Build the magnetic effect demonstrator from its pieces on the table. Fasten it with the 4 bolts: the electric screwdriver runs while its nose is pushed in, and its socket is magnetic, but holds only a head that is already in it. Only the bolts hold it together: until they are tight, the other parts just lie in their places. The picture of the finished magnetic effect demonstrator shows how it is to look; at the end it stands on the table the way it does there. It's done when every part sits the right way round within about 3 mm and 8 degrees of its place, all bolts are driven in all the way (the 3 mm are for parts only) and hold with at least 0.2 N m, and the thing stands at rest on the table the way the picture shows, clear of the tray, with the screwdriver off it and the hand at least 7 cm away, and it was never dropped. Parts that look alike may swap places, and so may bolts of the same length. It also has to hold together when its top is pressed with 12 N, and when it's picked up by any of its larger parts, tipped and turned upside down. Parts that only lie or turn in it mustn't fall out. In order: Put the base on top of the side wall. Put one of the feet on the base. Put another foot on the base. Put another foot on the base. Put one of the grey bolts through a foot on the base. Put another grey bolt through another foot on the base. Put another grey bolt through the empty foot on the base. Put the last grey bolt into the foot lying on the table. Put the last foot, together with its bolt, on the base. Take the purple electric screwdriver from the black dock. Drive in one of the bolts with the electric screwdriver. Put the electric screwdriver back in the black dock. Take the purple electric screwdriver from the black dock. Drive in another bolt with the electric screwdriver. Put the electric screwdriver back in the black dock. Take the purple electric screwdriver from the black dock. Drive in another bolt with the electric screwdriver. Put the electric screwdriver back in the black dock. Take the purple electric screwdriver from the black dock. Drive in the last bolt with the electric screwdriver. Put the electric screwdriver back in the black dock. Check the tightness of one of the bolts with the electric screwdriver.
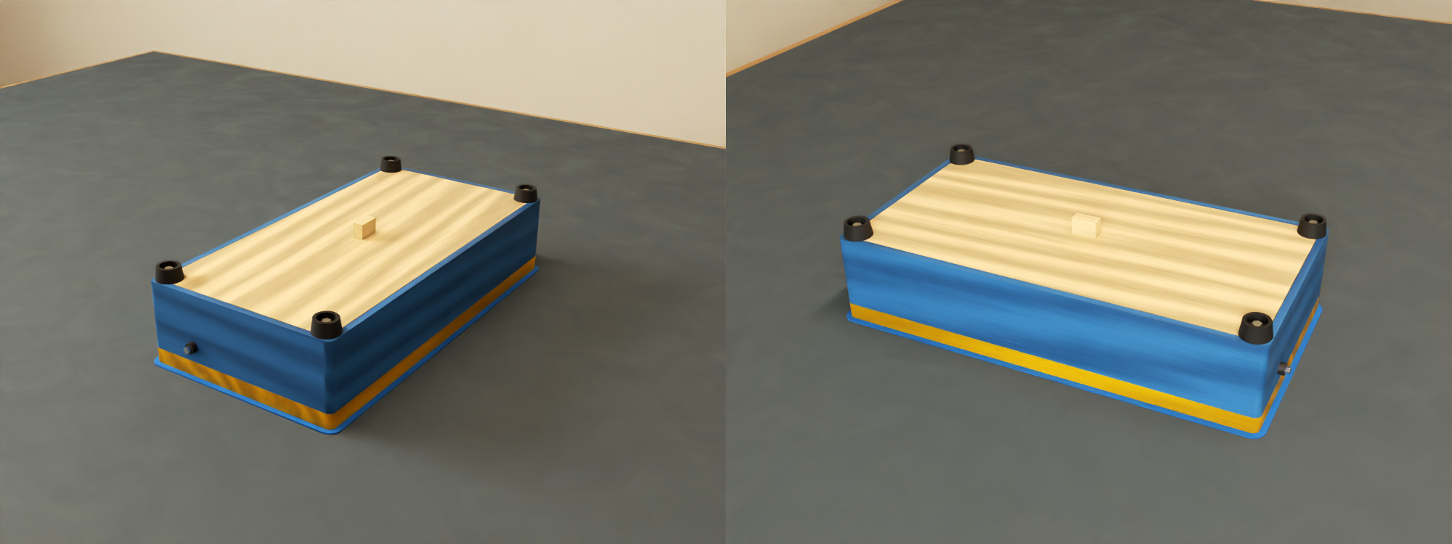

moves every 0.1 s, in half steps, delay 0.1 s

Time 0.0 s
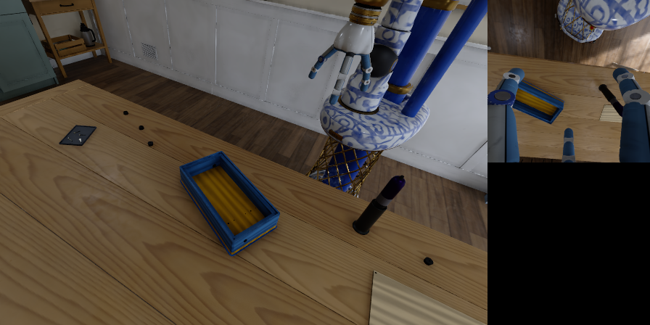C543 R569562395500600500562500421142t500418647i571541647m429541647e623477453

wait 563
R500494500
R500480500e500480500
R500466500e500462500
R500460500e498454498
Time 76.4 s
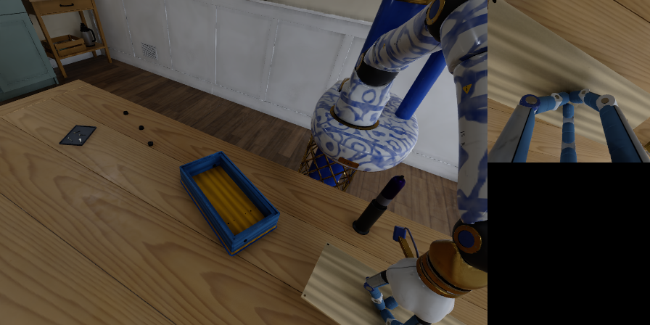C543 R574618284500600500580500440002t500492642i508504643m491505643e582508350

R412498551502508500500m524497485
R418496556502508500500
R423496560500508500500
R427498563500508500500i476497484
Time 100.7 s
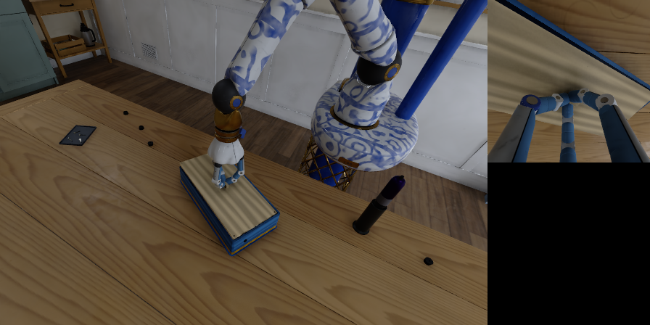C543 R499623359500600490556492417000t500494641i509502642m491503642e543499395

R502502496
R502504498496500498500i478496486
R502504500t500505498
R504502502498500498500
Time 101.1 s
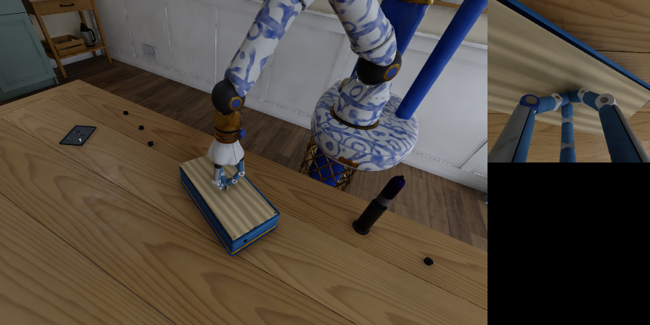C543 R499624359502599489555490417001t500493641i509501642m491502642e542500396

R506500505t500505498m522496486
R504502502502498496500
R502504500
R500504500503500494500
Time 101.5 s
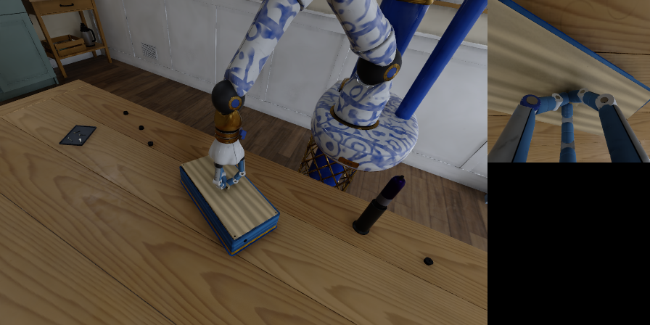C543 R500625359504599489556489418001t500493642i509502642m491502642e542500396

R498502498502500496500
R498500498502500498500
Rt500504497
Ri478496485
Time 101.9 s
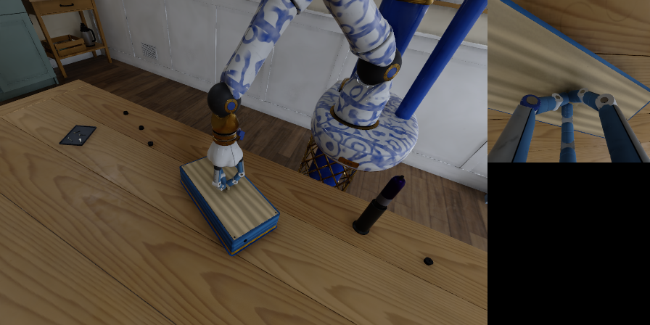C543 R500625359506599491555489418001t500493642i509502642m491503642e541501396

hold
Rt500504498
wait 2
R500500502i477496485
Rt500501499i481499489m519499489
Rt500498501i484501492m516501492
Ri491499496m509498496
Rt500501500i497500499m503500499
R500498500t500500499i500499500m500499500
R500496502t500499499i501500499m499500499
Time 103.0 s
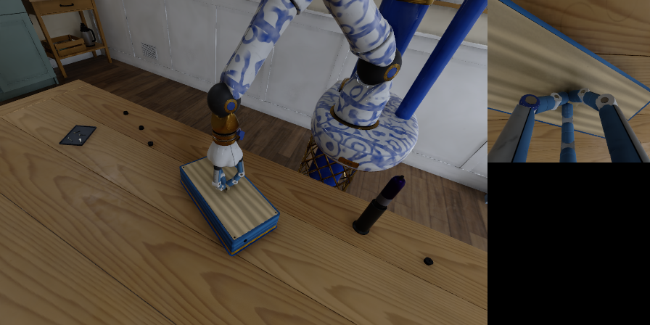C543 R500625360506599491555489417003t500492642i510502643m490503643e541501396

R500492502t500500499i499500499m501500499
R500492500i499500499m501500499
R500490500t500496501i503503500m497503500
R500486500t500490503i507506502m493505502
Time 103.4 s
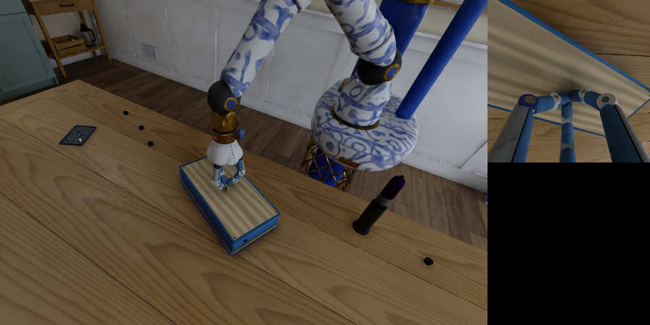C543 R500624360506599491555489417004t500492641i510502642m489503642e541500396

R500480500502500500500t500488504i508507503m493506503
R500472498506500503500t500490503i507506503m494505503
R500464496510500505500t500494502i505504502m496504502
R502460498510500505500i503503502m498503502
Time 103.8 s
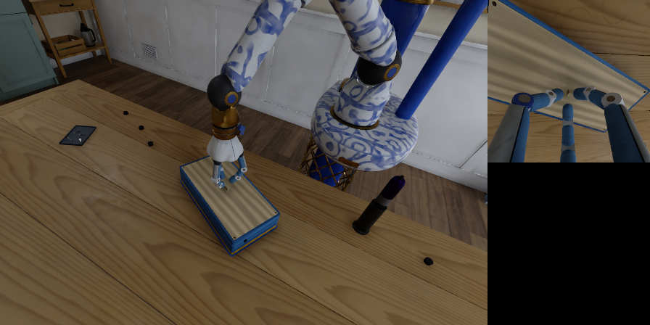C543 R499619360504600493556492417024t500480645i518509645m482509645e545497395

R502462498510500505500t500498501
R500470500508500505500m499501501
R500482500506500505500
R500492500
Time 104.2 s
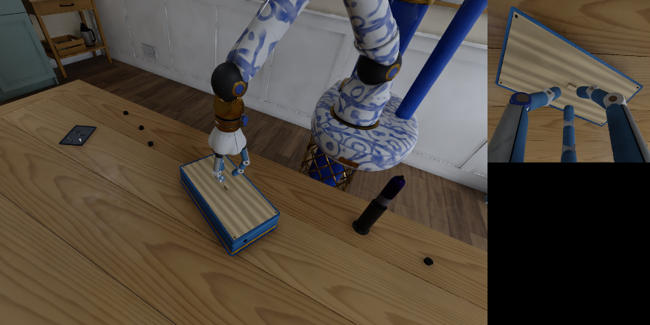C543 R499612359501600499556499417030t500477646i520511647m480511647e550493393

hold
hold
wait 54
Rt500494502i505503502m495503502
Rt500477506i520512505m480512505
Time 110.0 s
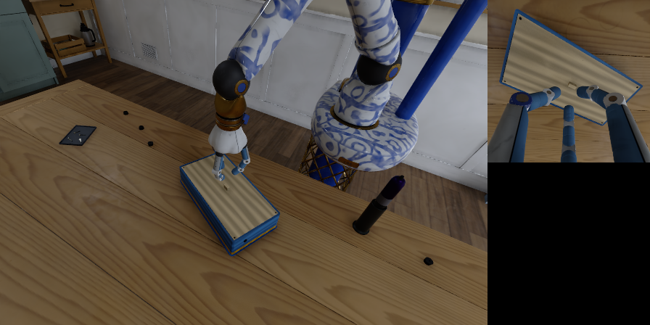C543 R499612360500600500556500417030t500477646i520511647m480511647e550493393

Rt500456504i536521504m462522504
Rt500450499i543525499m456526499
Ri535520495m465520495
Rt500480495
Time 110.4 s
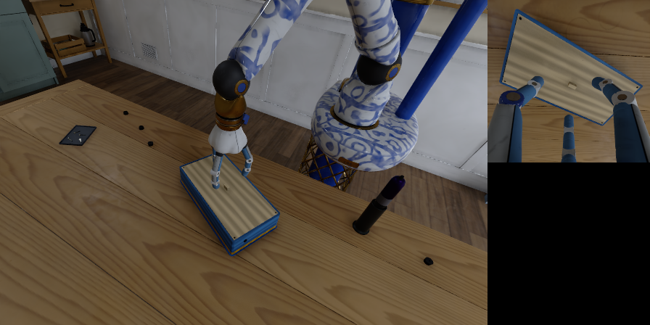C543 R499612360500600500556500417120t500430651i557533651m442534651e550493393

Rt500491497
hold
hold
Rt500500499
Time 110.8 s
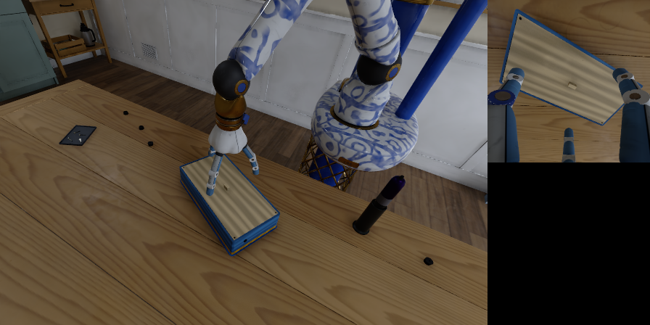C543 R499612360500600500556500417142t500417647i571541647m429541647e550493393

Rt500501500
hold
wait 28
R506500497t500505500i496498500m504498500
R519502490500498500500t500511500i491495500m509495500
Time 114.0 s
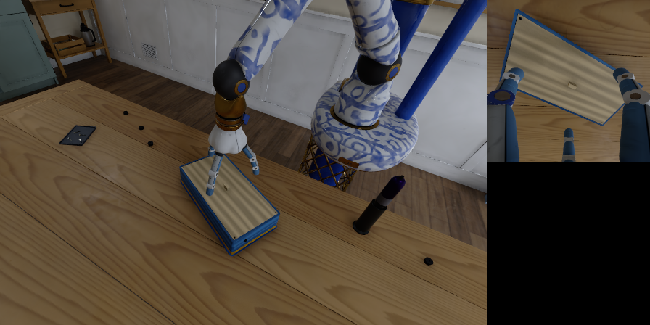C543 R500612359500600500556500417142t500419647i570541647m430541647e550493393

R536504482500494500500t500512500i490494500m510494500
R558504468500492500500t500510500i491495500m509495500
R575502455500490500500t500507500i491495500m509495500
R584504450500490500500t500506500i491495500m509495500
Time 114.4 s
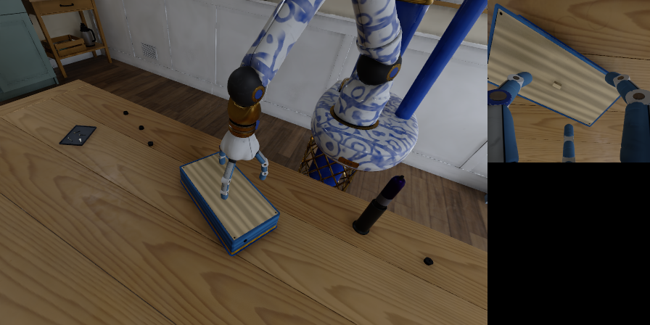C543 R511613353500600500560500420119t500432647i558534647m442534647e555491389

R588506449500488498500t500505500i491495500m509495500
R590506449500488498500t500506500i491495500m508495500
R590506449500488498500t500507500i491495500m509495500e542492466
R588506445500488500500t500508500i490494500m509495500
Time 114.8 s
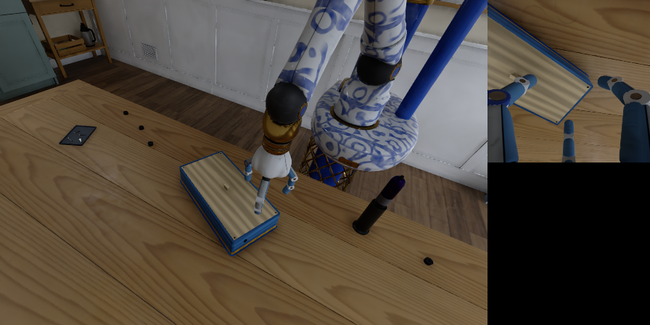C543 R530614342500600500567500426099t500440647i548528647m452528647e563488383

R588506445500488500500t500508500i490494500m509495500
R588504447500488498500t500508500i490494496m510494497
R588504449500488498500t500508500i490494491m510494492
R592506447500488500500t500508500i490494488m510494489
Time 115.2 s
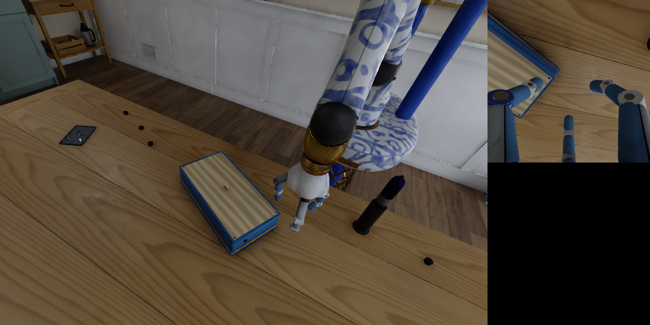C543 R548615330500600501573500432073t500449647i535520644m464521644e571488375

R592508447500488500500t500510496i490494489m510494488
R590506447500490498500t500511491i491495493m509494492
R588506445500490496500t500512488i491495497m509494496
R590508445503488492500t500512489i495497499m507496499
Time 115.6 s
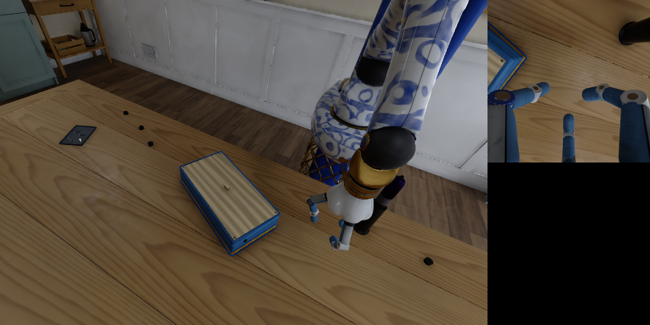C543 R568616318501600501578500438046t500463639i524514633m475514633e579490368

R592508447507488489500t500510494i496498500
R591506453510488485500t500508497i498499500
R592506461514488481500t500506499
R595510472516488478500t500505500
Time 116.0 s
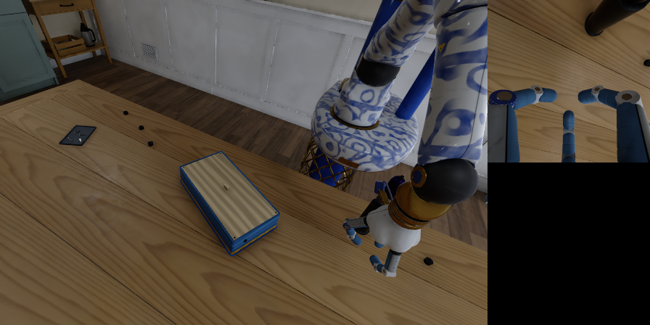C543 R588618308510599510584497445033t500474633i520512633m480512633e582497359

R600514484517488474500t500495502i496498498m504498498
R599514496517488472500t500502500i500499500m500500499
R598514506517490472500i501500500
R597518512515490471500i502501501m498501501
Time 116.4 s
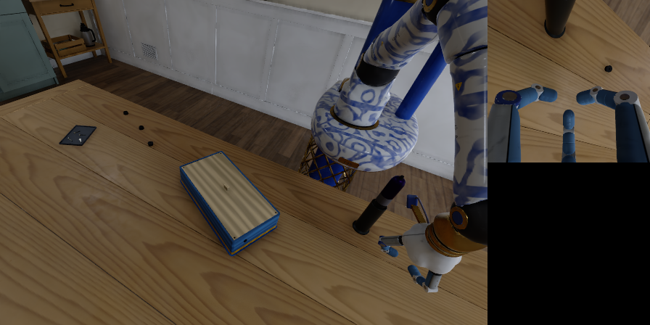C543 R610621307527593524586487451030t500475633i519511632m481511632e583507351

R593526516515490471500
R585542519515490471500
R572552520513490473500
R554554518510492477500
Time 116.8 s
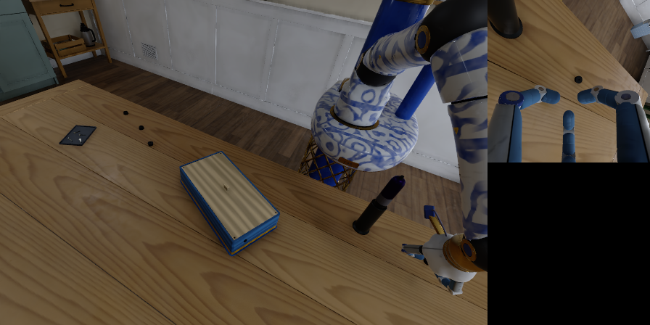C543 R629629311542583536586475456031t500477633i520511633m480512633e582520344

R539546514508496483500
R525534511505498486500
R515522508503498492500
hold
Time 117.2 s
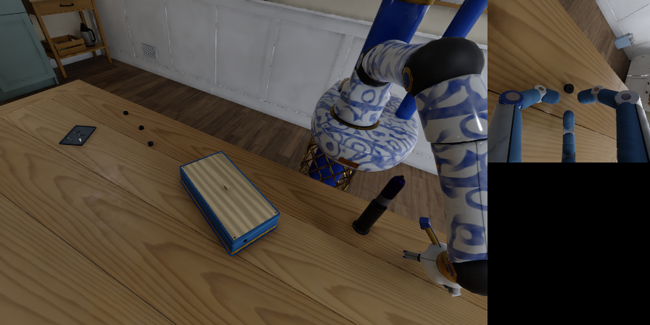C543 R635636313549577541585469457031t500477633i520511633m480512633e582530340

hold
hold
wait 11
R502502500
R509506507
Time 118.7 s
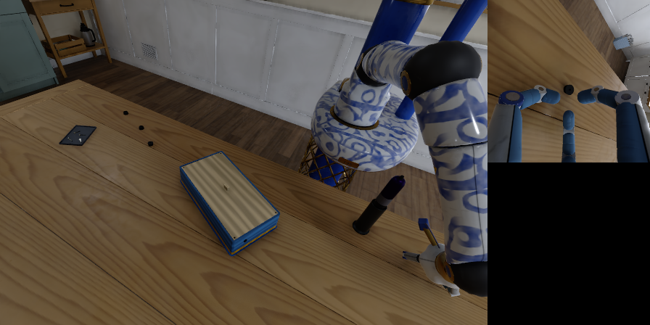C543 R635637313549577541585468457031t500477633i520511633m480512633e582530340

R516512516
R522514520
R524514521
R520512516
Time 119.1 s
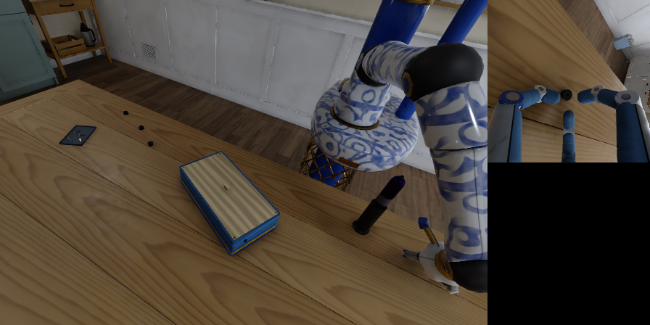C543 R639639316549577541585468457031t500477633i520511633m480512633e583531339

R515512512
R509510507
R506510505t500503500i497498500m503498500
R502506502t500505500i496498500m504497500
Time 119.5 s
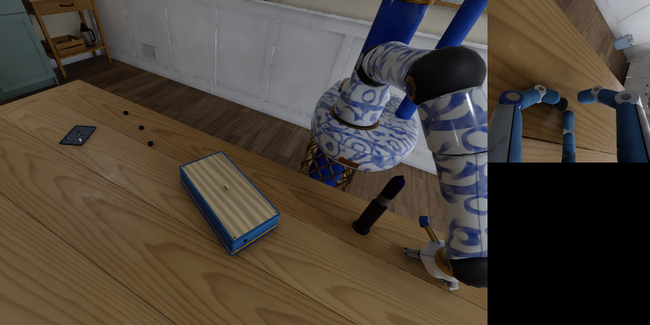C543 R642642319549577541585468457030t500477633i520511633m480512633e584532339

R498504500t500501499i498499499m502499499
Rt500502499i496498498m504498498
R498502498498500502500t500503498i495497497m505497497
R500498500491500509500
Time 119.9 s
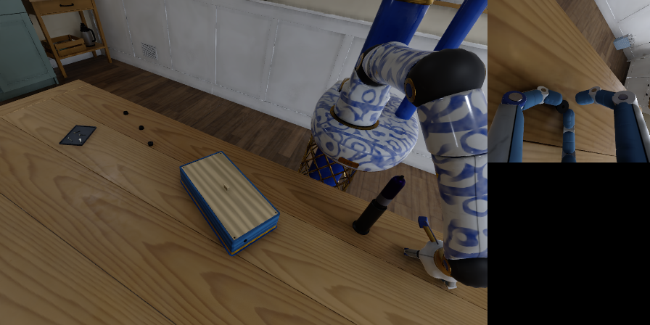C543 R642642319549577541585469457023t500481631i516509632m483510632e584532339

R500494500484500518500t500503499i496498498
R502496502479500526500t500503499m503497498
R502498502477500528500t500504499
R504498502475500530500i499499500m503496499
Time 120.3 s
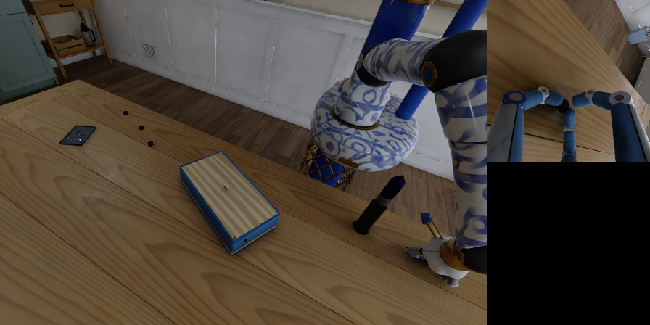C543 R642642318537587531589476460017t500482632i512507629m485510631e592521341

R504498504475500530500
R504500504477500530500t500502499i500500501m502495499
R504500502477500530500i501501502m501496499
R504502502475500530500t500501500i502501502m500497499
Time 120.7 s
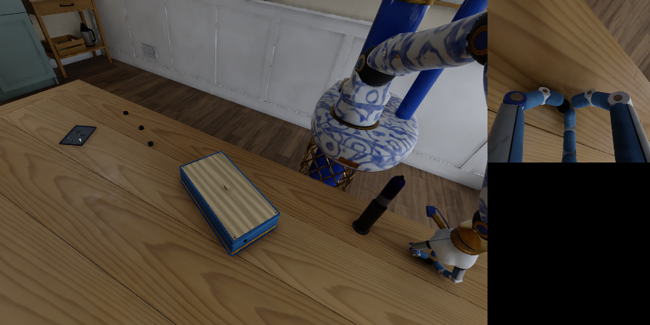C543 R642643318518597515592489463017t500482632i511506630m485510632e609511345

R506502505475500530500t500501500i503502501
R504504504477500530500m500498500
R504504502477500530500t500500499i502501501
R504504502481500524500m500499500
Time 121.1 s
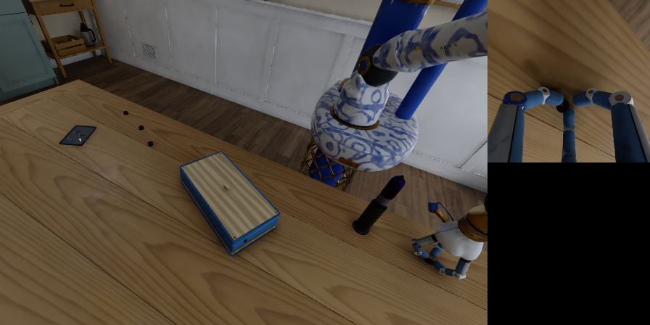C543 R642643318497600498593502464019t500482632i514508631m485509632e632507353

R506502503486498515500t500499500
R506504505495500506500t500501500
R505504507502500498500
R505506507507500493500i499500500m501499499
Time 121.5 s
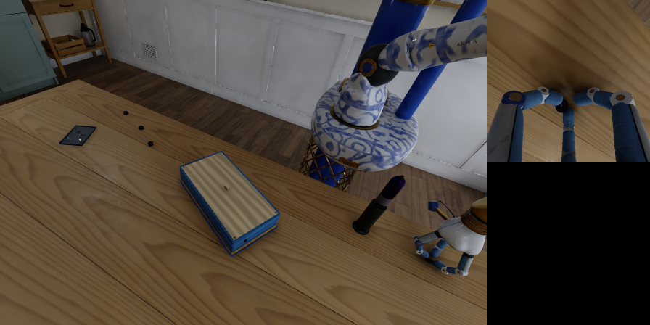C543 R643644319489599491593507464020t500482632i515508632m484509632e640507357

R505504507511500489500i501501500m500501500
R506502505513500487500
R498498498496500504500m500501501
hold
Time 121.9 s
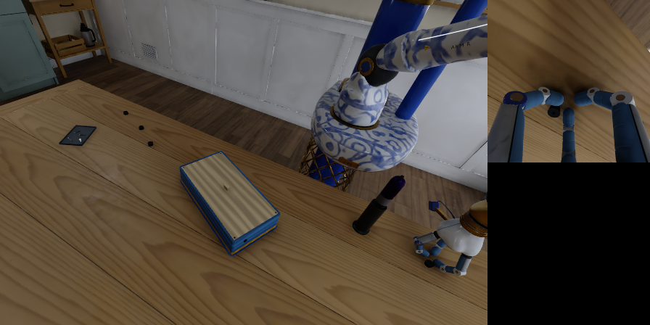C543 R644645320496600497593503464020t500482632i515509632m485509632e635507354

hold
hold
hold
hold
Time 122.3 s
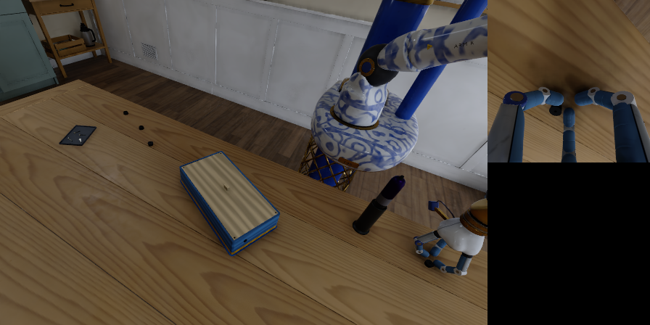C543 R643644320492599493593505464020t500482632i516509632m485509633e637507356

hold
hold
hold
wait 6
R502500502505500494500
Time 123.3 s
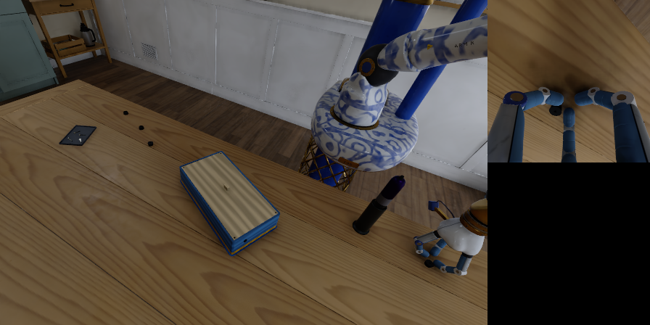C543 R643644320492599493593505464020t500482632i516509632m485509633e638507356

R506502505514498485500t500499501m499500500
R506502505514498485500t500497501i503501501m497501500
R504500502t500499501i500500501m499500500
R508498505t500494500i505503501m495503500
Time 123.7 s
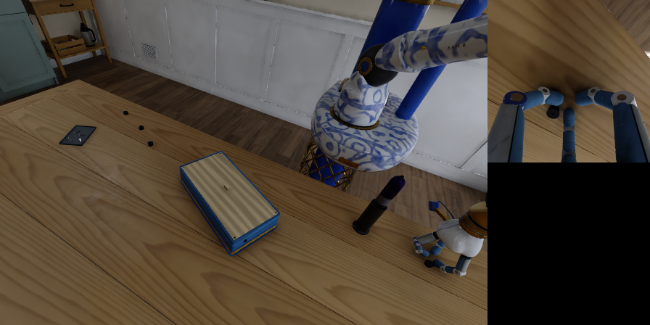C543 R644645321499600500594501465023t500481633i517510632m483510633e629508351

R506498505t500493500i506503500m494503500
R500492500
R496484498
R491480493i501501500
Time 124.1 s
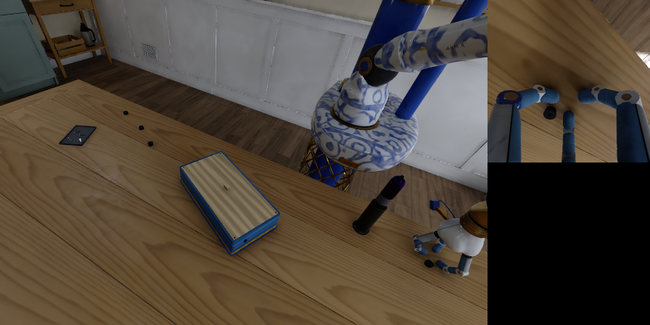C543 R645644321499600500594501465035t500474633i522512633m478512633e629507352

R483480488
R482482484
R484484484
R489490491
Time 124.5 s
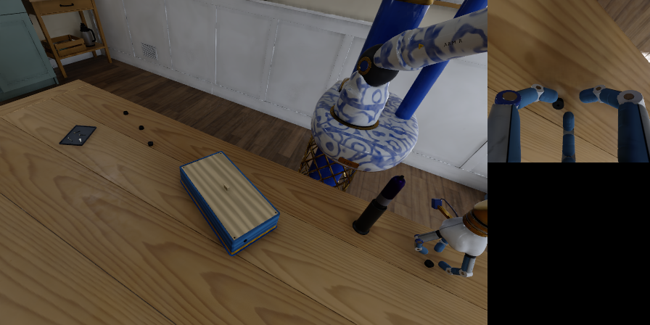C543 R642640318500600500594500465037t500474633i522513633m477513633e625504353

hold
R498500500
hold
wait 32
R498498500502500496500t500503500i498498500m503499500
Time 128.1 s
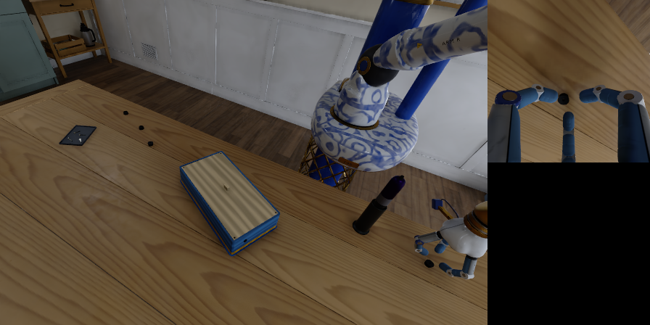C543 R641639318500600500594501465037t500474633i522513633m477513633e624504352

R494498495509500489500t500504498i497498498m504498498
R491498491516500482500t500506497i493496496m508496496
R487498487519502476500t500508496i490494494m510494494
R487498487521502474500t500505498i493496496m507496496
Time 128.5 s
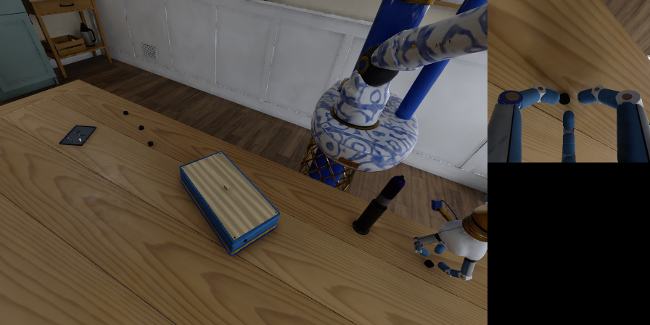C543 R640639317509599508593495465026t500478631i518510630m482510631e611507348

R485496486523500472500t500497502i503502503m496502503
R485496486523500472500
R485498486523500472500
R485498486523500470500
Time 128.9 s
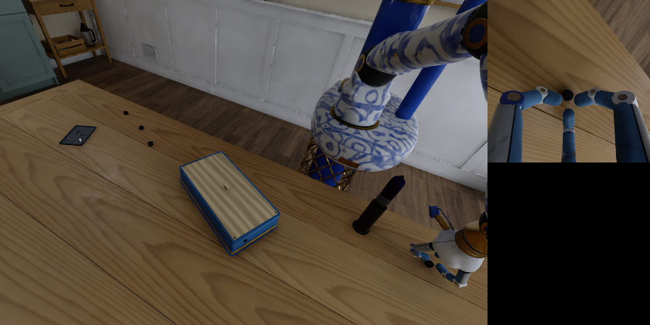C543 R638638314527593523591483462027t500478632i518510632m482510632e594516343

R485498486523502470500
R485498488521502472500
R489498491518500478500
R491498491514500483500
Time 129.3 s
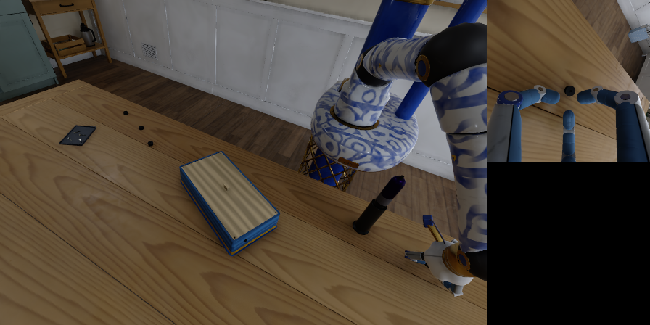C543 R635637312545581537586471458030t500477632i519511632m480511633e582528340

R497498494507500491500
R498500498502500496500
hold
hold
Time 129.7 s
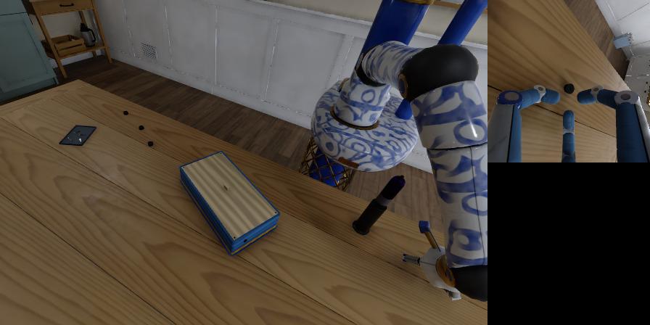C543 R635637311550577541584468457030t500477632i519511632m480511633e581531340

hold
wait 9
R502500502
R511506509
R518510516
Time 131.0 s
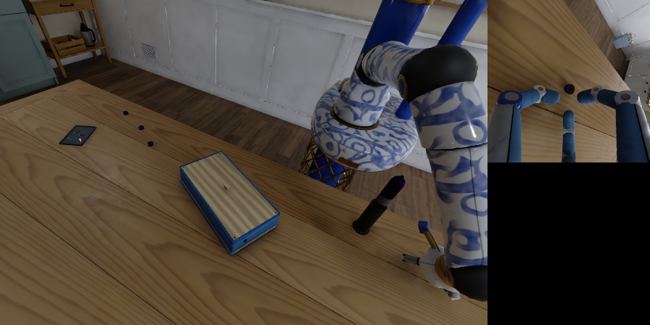C543 R636637312550577541584468457030t500477632i519511632m480511633e581531340

R524512521
R526514523
R520514518
R515512512
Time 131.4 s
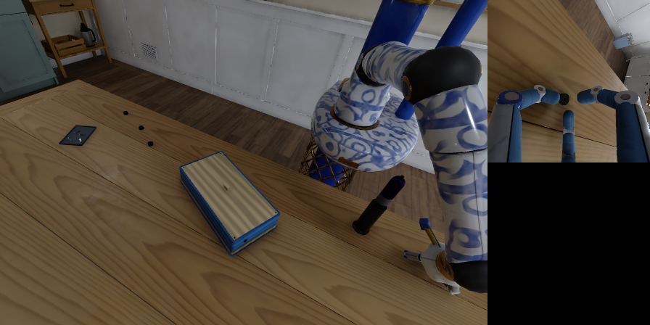C543 R640640316550577541584468457030t500477632i519511632m480511633e583532339

R509510507
R506508505t500504500i497498500m503498500
R500506502t500502500i499499499m502499499
R498504500t500504499i496497498m505497498
